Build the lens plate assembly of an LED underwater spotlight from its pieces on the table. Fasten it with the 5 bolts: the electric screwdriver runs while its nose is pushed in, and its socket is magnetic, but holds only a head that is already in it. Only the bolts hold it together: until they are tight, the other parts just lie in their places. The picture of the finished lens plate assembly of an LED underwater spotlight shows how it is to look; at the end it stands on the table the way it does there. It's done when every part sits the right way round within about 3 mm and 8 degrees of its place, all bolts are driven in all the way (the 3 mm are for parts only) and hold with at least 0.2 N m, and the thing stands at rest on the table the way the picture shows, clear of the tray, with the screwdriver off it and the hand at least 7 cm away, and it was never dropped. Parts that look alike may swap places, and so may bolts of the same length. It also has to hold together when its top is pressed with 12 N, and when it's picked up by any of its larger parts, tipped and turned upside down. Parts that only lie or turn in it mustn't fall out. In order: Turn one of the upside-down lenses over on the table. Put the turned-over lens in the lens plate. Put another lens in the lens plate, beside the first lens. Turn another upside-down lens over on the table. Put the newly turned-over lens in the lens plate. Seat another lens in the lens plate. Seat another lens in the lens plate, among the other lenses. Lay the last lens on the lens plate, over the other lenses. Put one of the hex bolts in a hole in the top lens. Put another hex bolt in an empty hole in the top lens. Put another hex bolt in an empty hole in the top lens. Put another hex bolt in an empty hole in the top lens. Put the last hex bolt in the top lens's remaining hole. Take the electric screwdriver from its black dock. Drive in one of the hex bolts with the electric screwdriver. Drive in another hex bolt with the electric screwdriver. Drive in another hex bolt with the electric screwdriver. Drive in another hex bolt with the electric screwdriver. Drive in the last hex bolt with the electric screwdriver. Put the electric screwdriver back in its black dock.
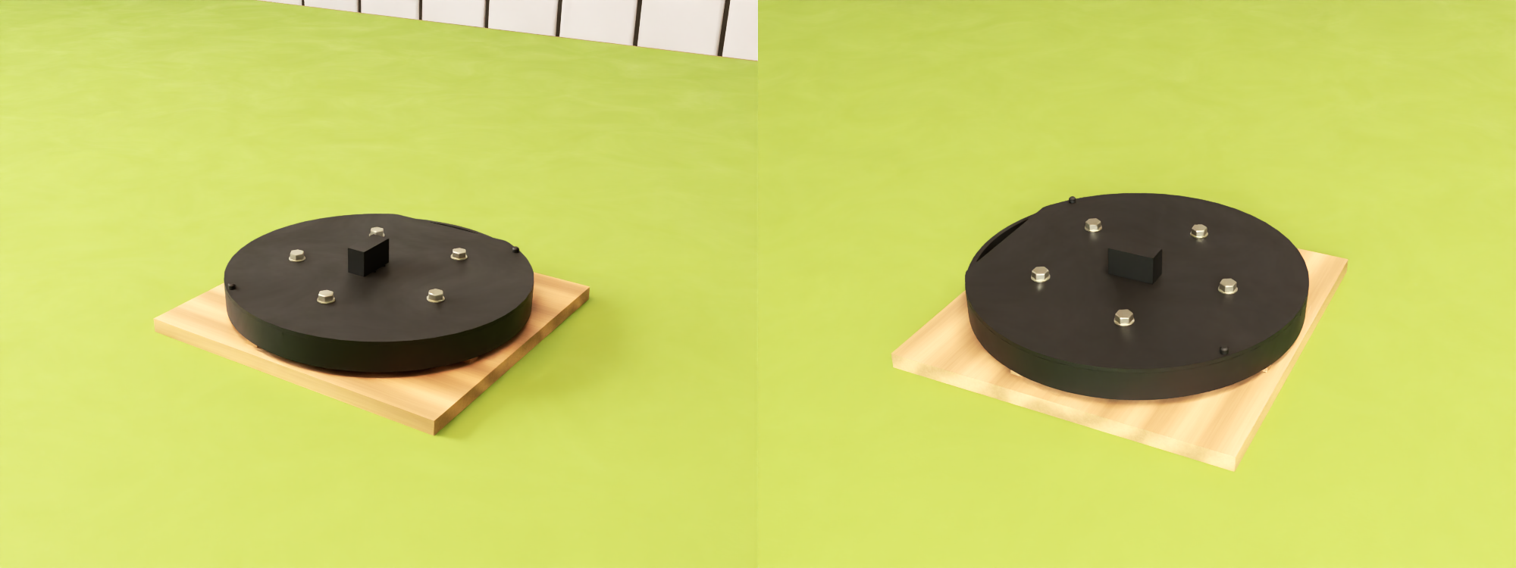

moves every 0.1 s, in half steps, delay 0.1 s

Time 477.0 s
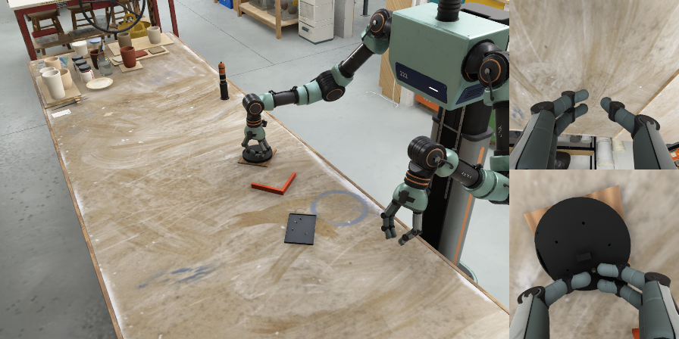C535 R484769665499600500586501449007t500487629i512512631m488511630e561704685 L579720484473593474562496422017t500518646i512484646m488484646e661707514

R492494487503506505500
R494496485503506505500m500501500
R497498489
R498498493501504503500
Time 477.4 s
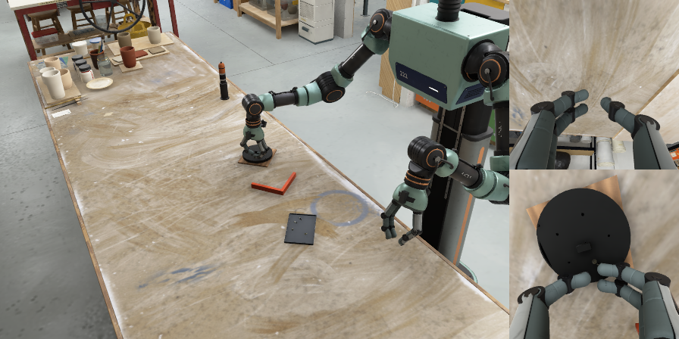C535 R482768662497600502584504446008t500487629i512512631m488511630e561705682 L579720483473593474562496422017t500518646i512484646m488484646e661707514

R499500497501502503500
hold
R502498501
hold
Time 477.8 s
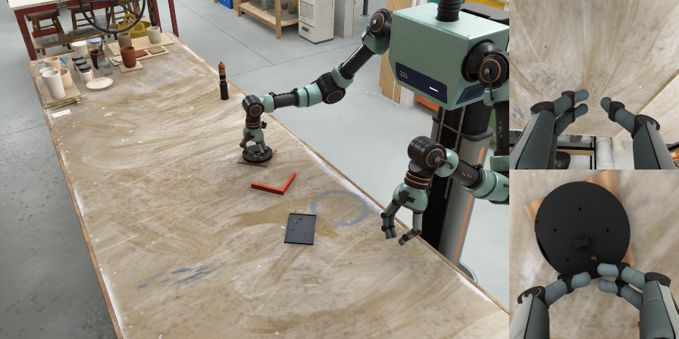C535 R481768661495600503583506444008t500487629i512512631m488512630e561705681 L579720483473593474562496422017t500518646i512484646m488484646e661707514

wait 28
R501500503500506500500
R500504506500514500500
R498506506500518500500
R499506504500512500500
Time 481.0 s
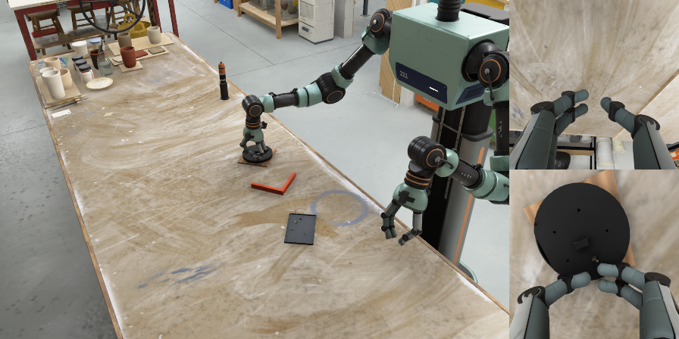C535 R481768662496600503580506441008t500487629i512512631m488512630e560705681 L579720483473593474562496422017t500518646i512484646m488484646e661707514

R500506500
R502504501
hold
R502500501
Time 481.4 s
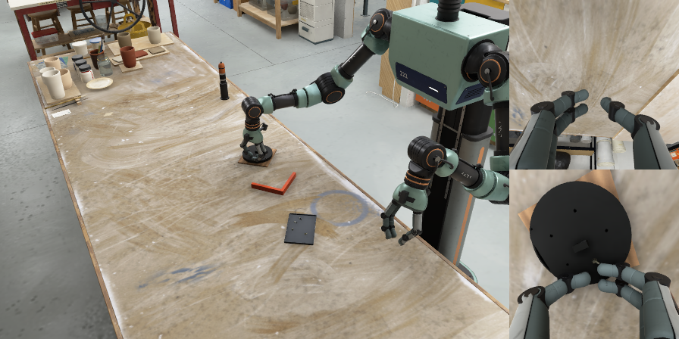C535 R481770662496600503577505436008t500487629i512512631m488512630e560705681 L579720483473593474562496422017t500518646i512484646m488484646e661707514

hold
hold
R502500501
Ri500499500
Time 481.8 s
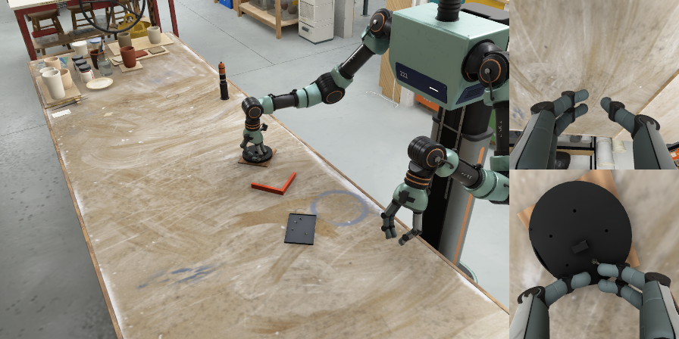C535 R481770662496600503577505436008t500487629i512513631m488512630e560705681 L579720483473593474562496422017t500518646i512484646m488484646e661707514

R502500501
hold
hold
hold
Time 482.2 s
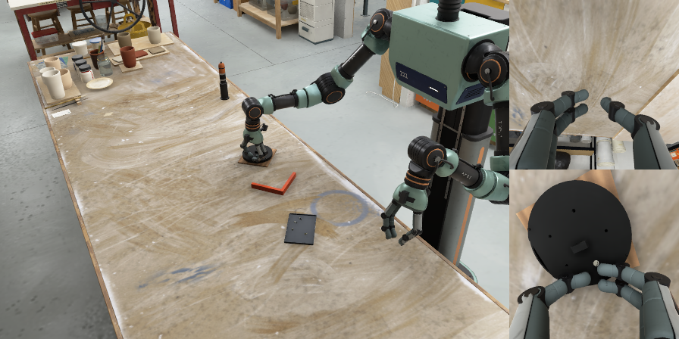C535 R481771662496600503577505437008t500487629i512512631m488512630e560705680 L579720483473593474562496422017t500518646i512484646m488484646e661707514

hold
Ri500500499
hold
hold
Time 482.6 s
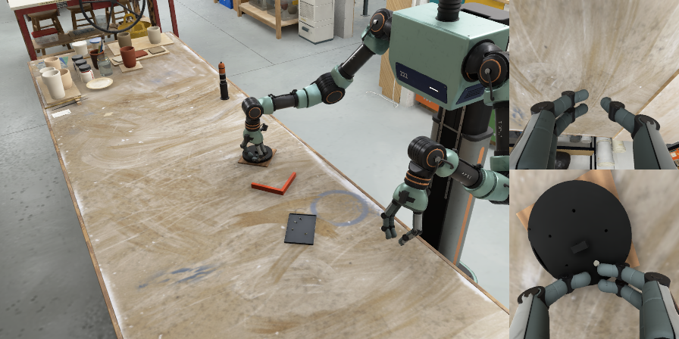C535 R481771662496600503577505437008t500487629i512512631m488512630e560705680 L579720483473593474562496422017t500518646i512484646m488484646e661707514

hold
R503498499i500499500
hold
hold
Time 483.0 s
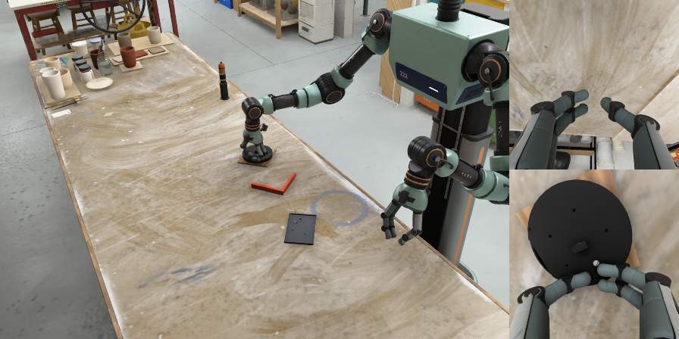C535 R481771662496600503577505437008t500487629i512512630m488512630e560705680 L579720484473593474562496422017t500518646i512484646m488484646e661707514

hold
hold
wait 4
R503496499
hold
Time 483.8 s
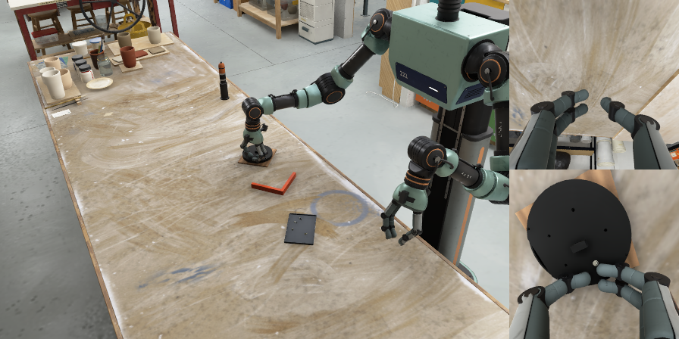C535 R481771662496600503577505437008t500487629i512511630m488512630e560705680 L579720483473593474562496422017t500518646i512484646m488484646e661707514

R501494498
R501490498
R501488498
R502488501
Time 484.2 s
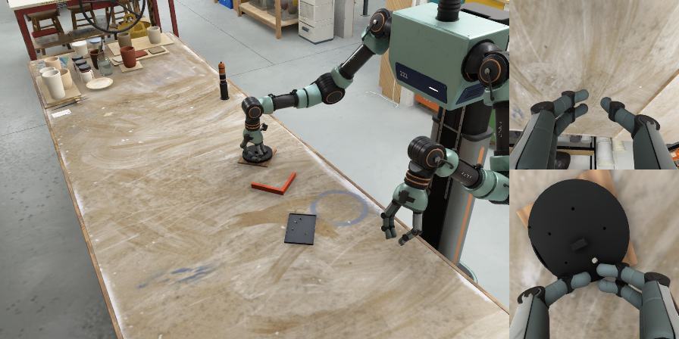C535 R481769661496600503577505437008t500487629i512511630m488512630e560705680 L579720483473593474562496422017t500518646i512484646m488484646e661707514

R504488501
hold
hold
hold
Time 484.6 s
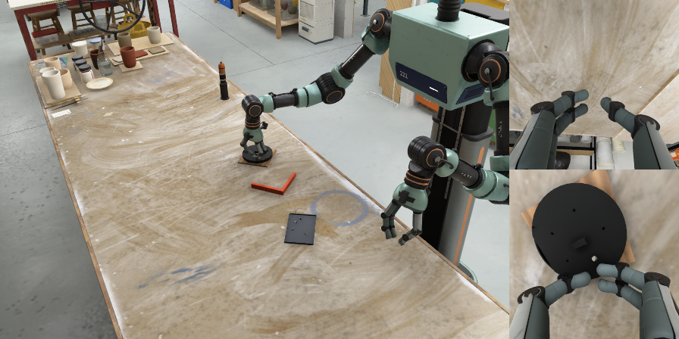C535 R481768661496600503577505437008t500487629i512511630m488512630e560705681 L579720483473593474562496422017t500518646i512484646m488484646e661707514

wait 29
R503496503500502500500t500498500i500503500m500502500
R510494508499510497500
R520494515497518497500
R529498522495524496500
R529502522493522496500
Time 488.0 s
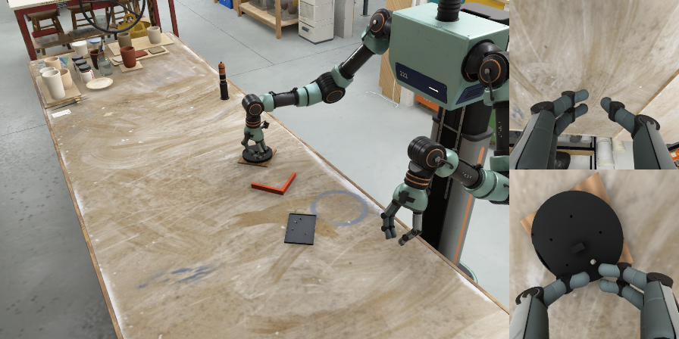C535 R483767663497600503573504432011t500485630i512514630m488514630e561705683 L579720483473593474562496422017t500518646i512484646m488484646e661707514

R517508512495514496500
R506510500
R503506492
R501498492
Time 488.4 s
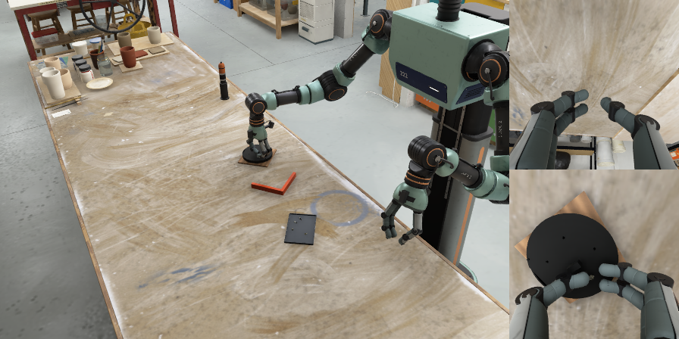C535 R486769665500600500565500424012t500485630i512514630m488514630e563705687 L579720484473593474562496422017t500518646i512484646m488484646e661707514

R500488494
R496482494
R484484492
R475490487
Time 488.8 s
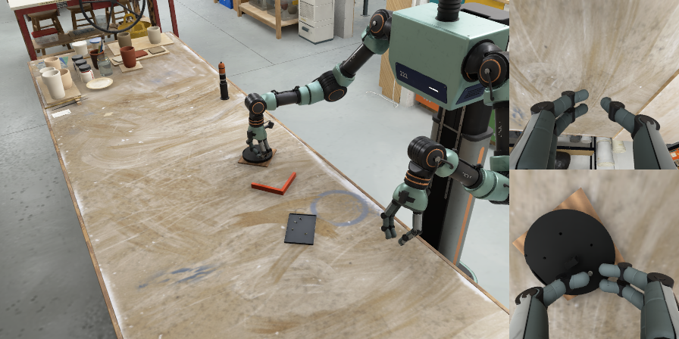C535 R486768664500600500565500424012t500485630i512514630m488514630e563705686 L579720483473593474562496422017t500518646i512484646m488484646e661707514

R475494487
R482496492
hold
hold
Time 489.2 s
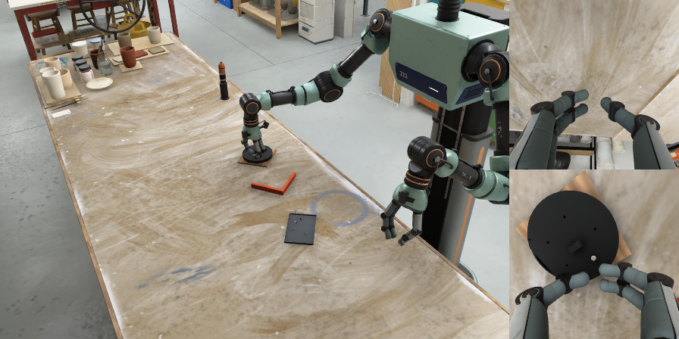C535 R481767661500600500565500424012t500485630i512514630m488514630e558703681 L578720483473593474562496422017t500518646i512484646m488484646e661707514

hold
hold
hold
hold
hold
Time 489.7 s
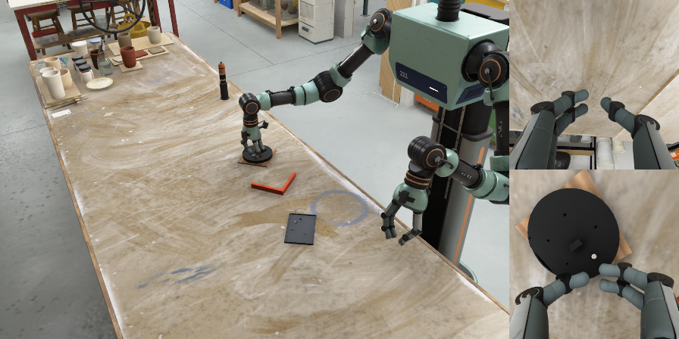C535 R481767661500600500565500424012t500485630i512514630m488514630e558703681 L579720483473593474562496422017t500518646i512484646m488484646e661707514

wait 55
R500494500500506500500
R500490500500516500500
R502480501500530500500
R502472501500544500500
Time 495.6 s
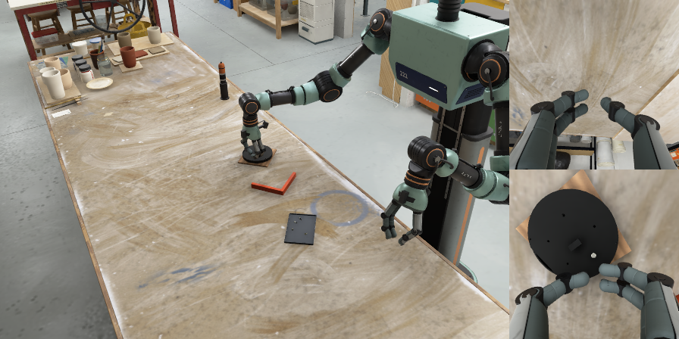C535 R481766661500600500561500421012t500485630i512514630m488514630e558703681 L579720483473593474562496422017t500518646i512484646m488484646e661707514

R503466499500556500500
R504466495500564500500
R506470489500568500500
R508476482500570500500
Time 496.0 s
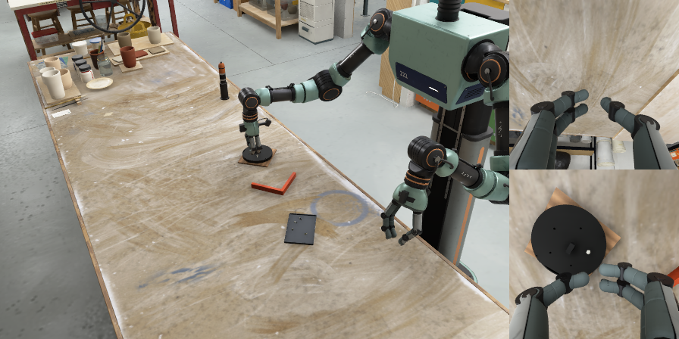C535 R481760661500600500528500404012t500485630i512514630m488514630e558703682 L579720484473593474562496422017t500518646i512484646m488484646e661707514

R511484472500570500500
R514492465500570500500
R515498461500568500500
R514498456500572500500
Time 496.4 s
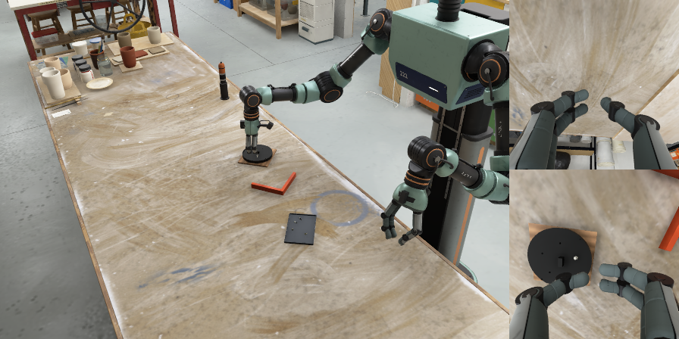C535 R483757656500600500479500402012t500485630i512514630m488514630e558704680 L579720483473593474562496422017t500518646i512484646m488484646e661707514

R515498454500572500500
R516498457500570500500
R516498459500568500500
R514498456500568500500
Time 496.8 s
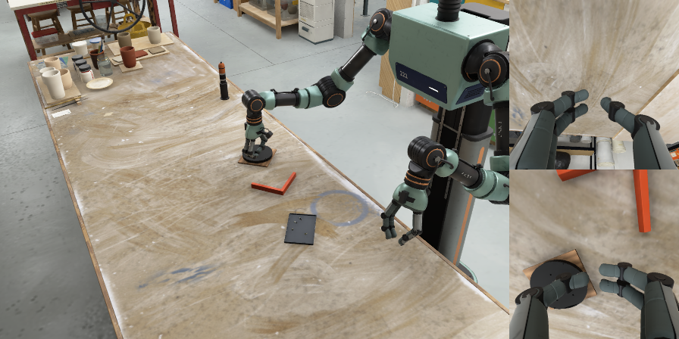C535 R486757646500600501434500425012t500485630i512514630m488514630e560706674 L579720483473593474562496422017t500518646i512484646m488484646e661707514

R513498456500570500500
R514500456500572500500
R514500458500570500500
R513498460500568500500
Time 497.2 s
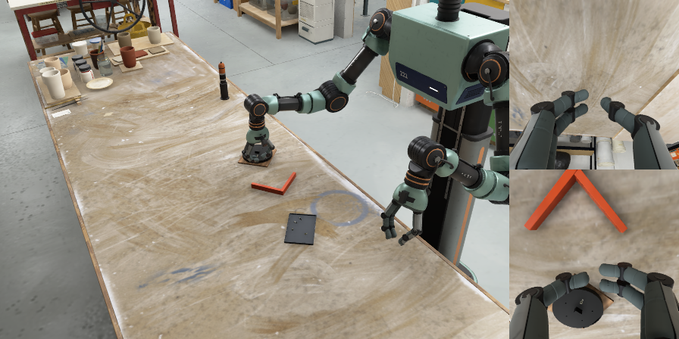C535 R488757637500600501406501466012t500485630i512514630m488514630e561707667 L579720483473593474562496422017t500518646i512484646m488484646e661707514

R513498460500570500500
R515498461499570502500
R516498459499570502500
R515496461500570500500
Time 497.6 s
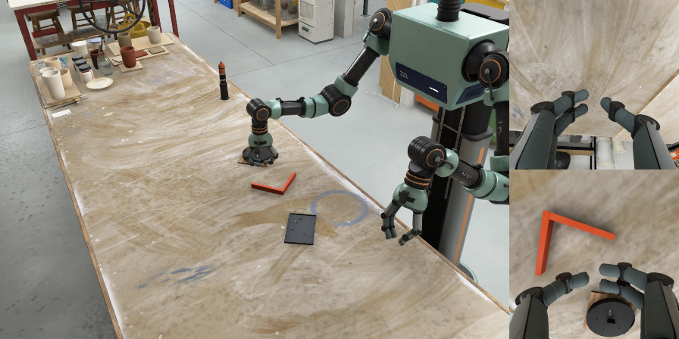C535 R491757628500600500401500514012t500485630i512514630m488514630e563708660 L579720483473593474562496422017t500518646i512484646m488484646e661707514

R516496459498570499500
R516498459500568500500
R516498459500570500500
R516496459500572500500
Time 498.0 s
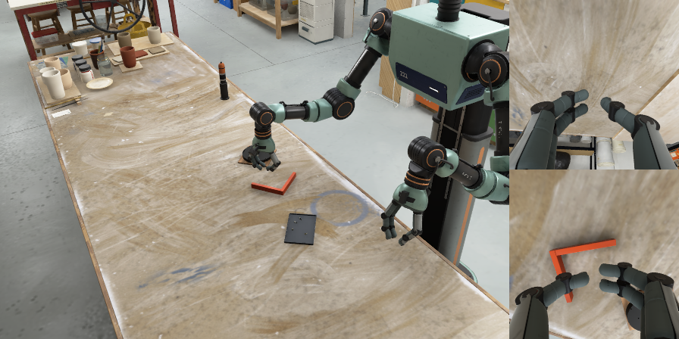C535 R494757620500600500420500559012t500485630i512514630m488514630e565709654 L579720483473593474562496422017t500518646i512484646m488484646e661707514

R515496461500570500500
R515498461500568500500
R513498460499568502500
R514498458499568502500
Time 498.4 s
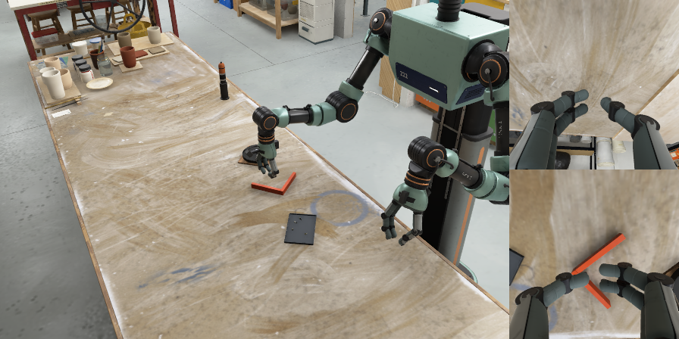C535 R496756611501600500458500591012t500485630i512514630m488514630e567708647 L579720483473593474562496422017t500518646i512484646m488484646e661707514

R513498462500562500500
R512498470500552500500
R509498480500538500500
R508498490500524500500
